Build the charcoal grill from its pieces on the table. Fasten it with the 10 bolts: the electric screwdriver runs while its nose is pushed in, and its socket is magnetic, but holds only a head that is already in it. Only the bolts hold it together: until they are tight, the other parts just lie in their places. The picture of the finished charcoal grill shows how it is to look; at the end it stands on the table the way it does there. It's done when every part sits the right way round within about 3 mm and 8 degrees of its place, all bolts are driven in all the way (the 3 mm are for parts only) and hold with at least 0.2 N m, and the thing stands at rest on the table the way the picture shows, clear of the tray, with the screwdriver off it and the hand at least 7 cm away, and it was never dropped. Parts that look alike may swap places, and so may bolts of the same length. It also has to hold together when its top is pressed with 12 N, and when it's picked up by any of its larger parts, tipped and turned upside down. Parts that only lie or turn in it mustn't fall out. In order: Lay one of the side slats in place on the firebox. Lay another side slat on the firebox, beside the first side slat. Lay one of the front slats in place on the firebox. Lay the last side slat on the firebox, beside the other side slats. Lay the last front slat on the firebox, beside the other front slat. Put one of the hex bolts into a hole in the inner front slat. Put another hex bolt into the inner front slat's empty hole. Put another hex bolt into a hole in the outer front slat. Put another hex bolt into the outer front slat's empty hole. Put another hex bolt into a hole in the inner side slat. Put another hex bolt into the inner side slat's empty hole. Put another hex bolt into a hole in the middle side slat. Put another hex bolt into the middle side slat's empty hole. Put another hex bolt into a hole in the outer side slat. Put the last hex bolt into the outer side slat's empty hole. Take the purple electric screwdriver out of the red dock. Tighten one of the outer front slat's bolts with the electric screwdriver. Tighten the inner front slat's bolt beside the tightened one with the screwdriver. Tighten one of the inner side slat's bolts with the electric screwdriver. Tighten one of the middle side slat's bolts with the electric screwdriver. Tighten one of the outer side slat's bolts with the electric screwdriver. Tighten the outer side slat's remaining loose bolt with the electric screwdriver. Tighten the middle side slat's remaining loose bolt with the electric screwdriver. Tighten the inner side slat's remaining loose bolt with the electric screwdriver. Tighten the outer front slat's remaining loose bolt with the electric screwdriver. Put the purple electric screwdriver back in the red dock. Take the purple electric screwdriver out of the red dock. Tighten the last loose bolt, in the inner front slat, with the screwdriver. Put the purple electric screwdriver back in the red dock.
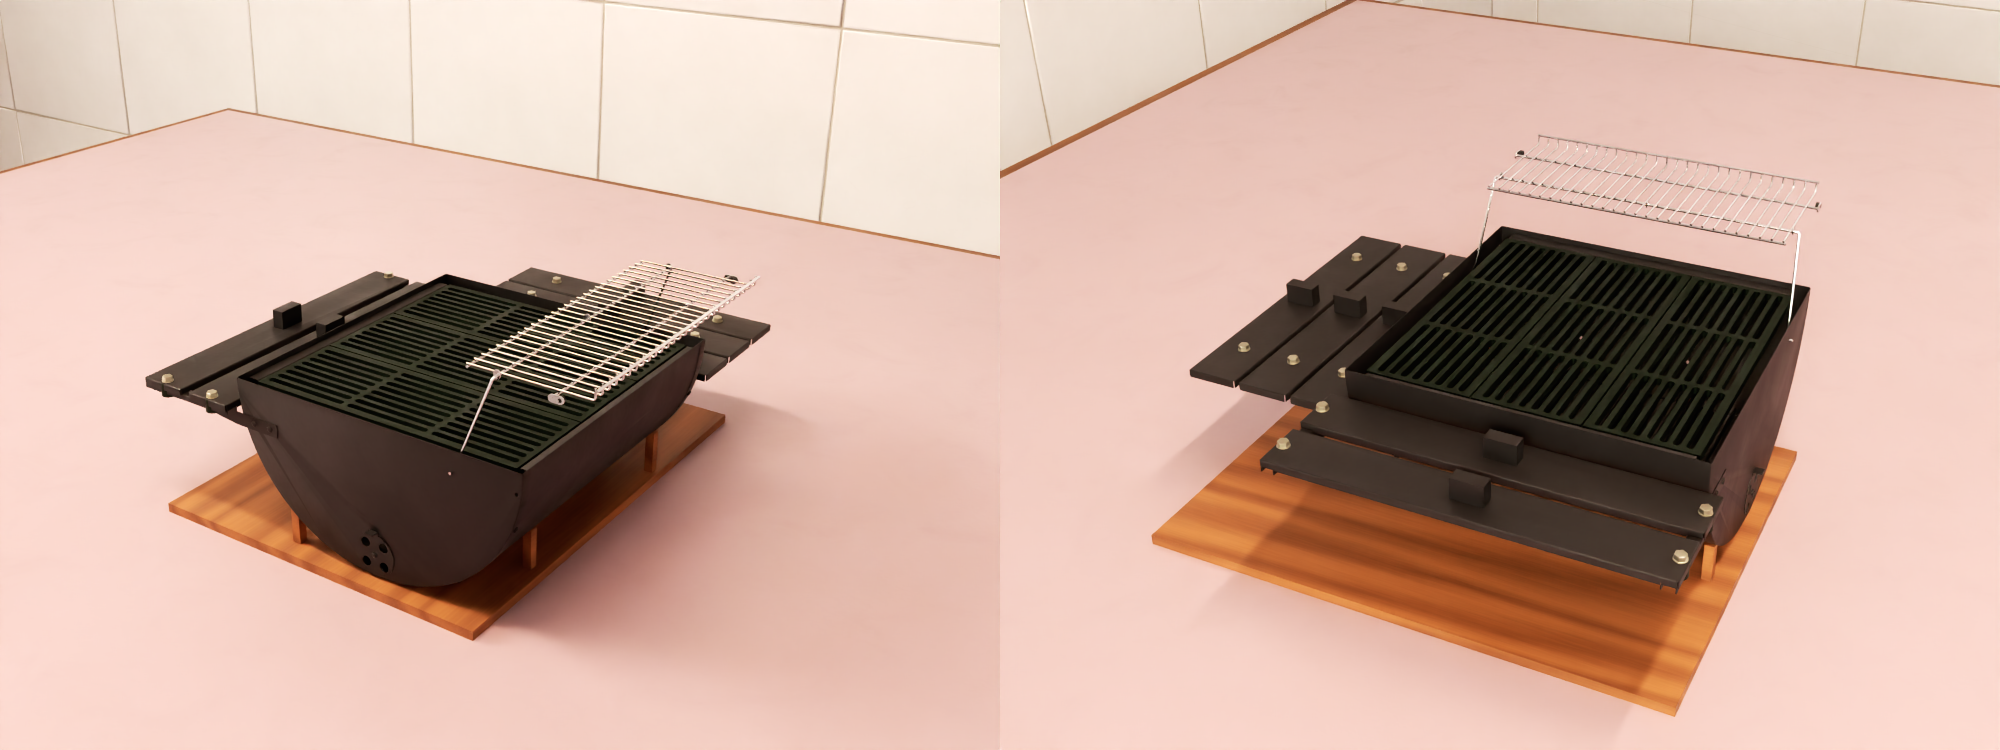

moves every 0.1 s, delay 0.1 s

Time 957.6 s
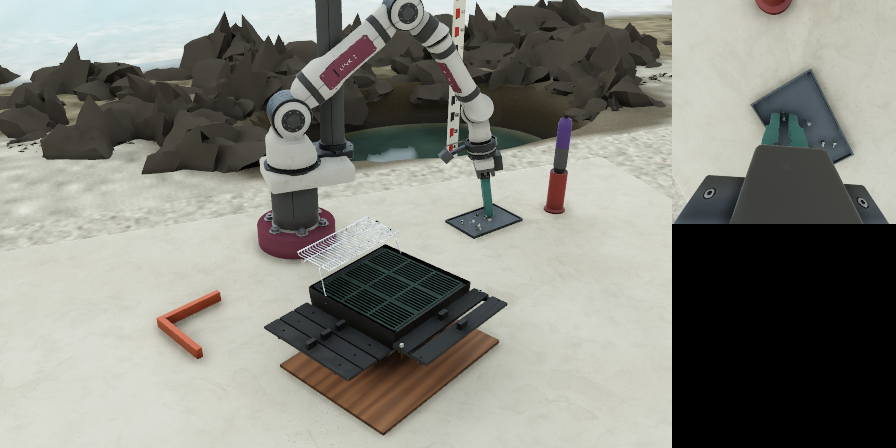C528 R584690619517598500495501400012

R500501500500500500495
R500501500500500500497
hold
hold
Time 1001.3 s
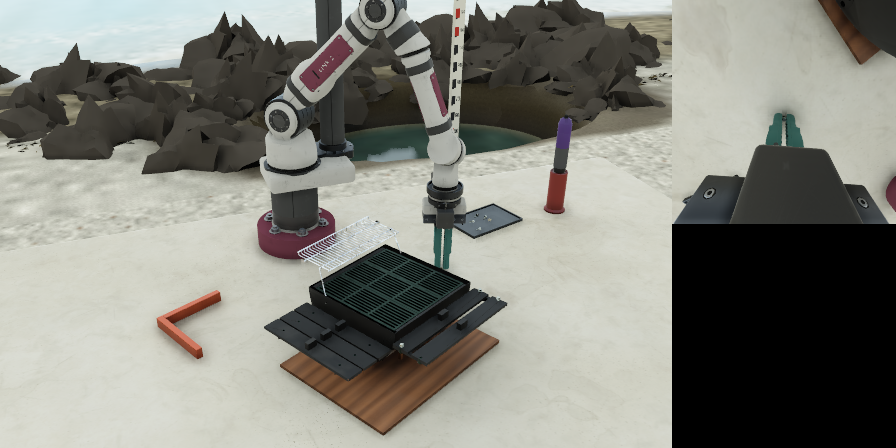C528 R549689560501600500400501506005

hold
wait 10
R500502500500500500504
R499496500
R499487499500499500500
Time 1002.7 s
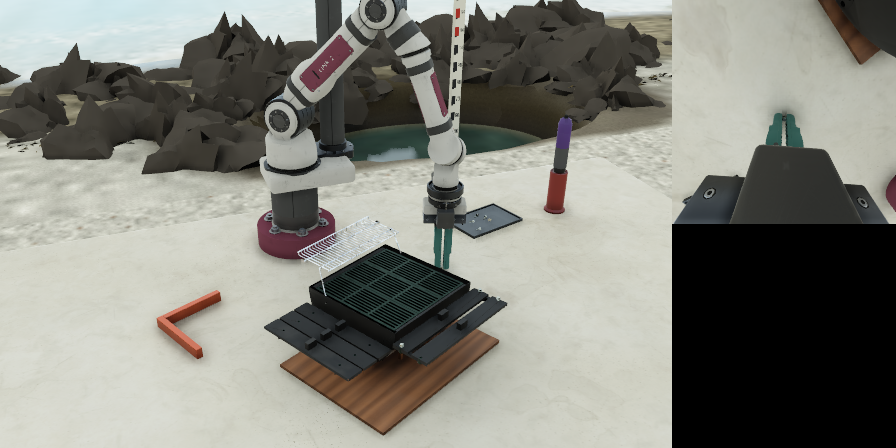C528 R549689560501600500400501506005

R498477496500496500500
R497471490500492501500
R496469482500485501500
R495469474500478501500
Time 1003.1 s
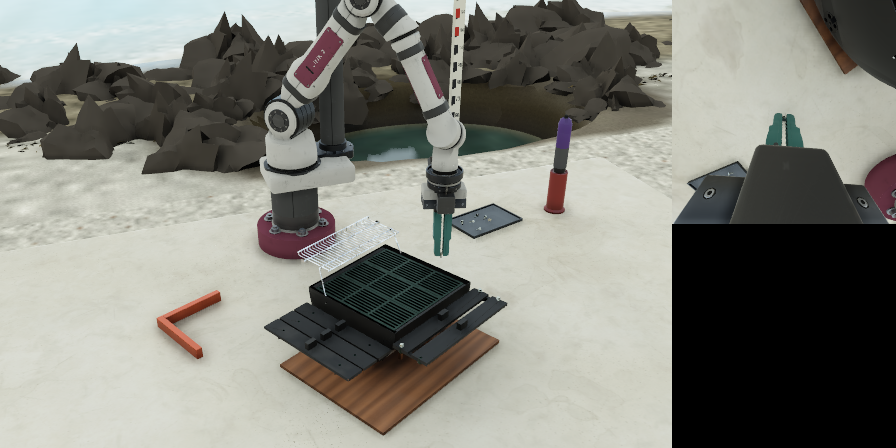C528 R548678557501600500400501497005

R494472467499473501500
R493475463499471501500
R492478462499470501500
R492480462499469500500
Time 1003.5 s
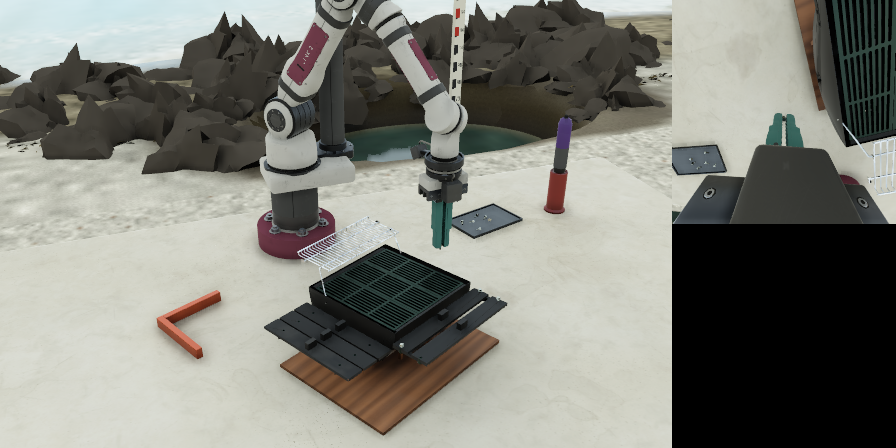C528 R545666542501600501409501458005

R492482461499468500500
R491484462499467501500
R491486461499467501500
R491487459499467500500
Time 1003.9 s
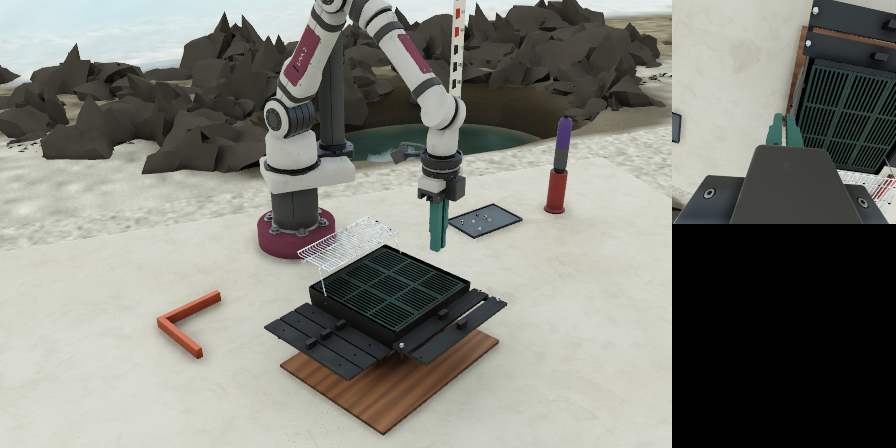C528 R541659526501600501440501420005

R491489459499467500500
R491490459499466501500
R491491458499466501500
R491492458499466500500
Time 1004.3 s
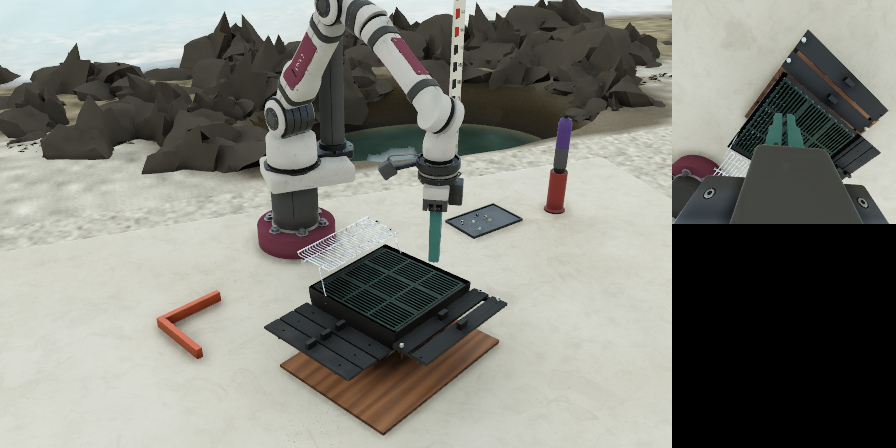C528 R537654508500600502486502401005

R491494458499466500500
R490495457499466500500
R490497457498467500500
R491500458498467499500
